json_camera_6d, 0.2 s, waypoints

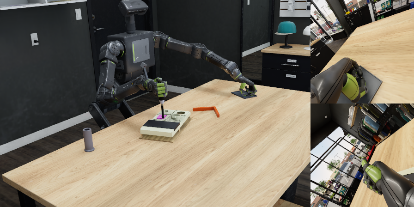R 86 -94 1775, 95 -3 -32, -29 36 -89, 0, tips 54 100 77, 22 32 65, 5 28 63, -11 27 62, -27 37 70. L 597 -44 2291, 9 99 10, -99 7 11, 3, tips 17 -34 106, 18 -61 108, 6 -43 74, -10 -40 66, -22 -39 59. Base. Camera 731, -6 -94 -32
{"right": {"position": [0.086, -0.094, 1.775], "rotation": [-0.144, -0.931, -0.335, -0.286, 0.363, -0.887], "gripper": 0.000, "thumb": [0.054, 0.100, 0.077], "index": [0.022, 0.032, 0.065], "middle": [0.005, 0.028, 0.063], "ring": [-0.011, 0.027, 0.062], "little": [-0.027, 0.037, 0.070]}, "left": {"position": [0.597, -0.044, 2.291], "rotation": [-0.102, 0.108, -0.989, -0.991, 0.074, 0.110], "gripper": 0.003, "thumb": [0.017, -0.034, 0.106], "index": [0.018, -0.061, 0.108], "middle": [0.006, -0.043, 0.074], "ring": [-0.010, -0.040, 0.066], "little": [-0.022, -0.039, 0.059]}, "base": [0.000, 0.000, 0.000]}

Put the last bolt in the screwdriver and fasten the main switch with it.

{"right": {"position": [0.076, -0.071, 1.741], "rotation": [-0.195, -0.828, -0.525, -0.265, 0.560, -0.785], "gripper": 0.000, "thumb": [0.054, 0.100, 0.077], "index": [0.022, 0.035, 0.062], "middle": [0.005, 0.033, 0.058], "ring": [-0.012, 0.030, 0.057], "little": [-0.027, 0.037, 0.068]}, "left": {"position": [0.597, -0.040, 2.293], "rotation": [-0.101, 0.110, -0.989, -0.991, 0.075, 0.109], "gripper": 0.000, "thumb": [0.018, -0.038, 0.106], "index": [0.018, -0.056, 0.108], "middle": [0.006, -0.043, 0.075], "ring": [-0.010, -0.041, 0.066], "little": [-0.022, -0.039, 0.060]}, "base": [0.001, 0.000, 0.000]}
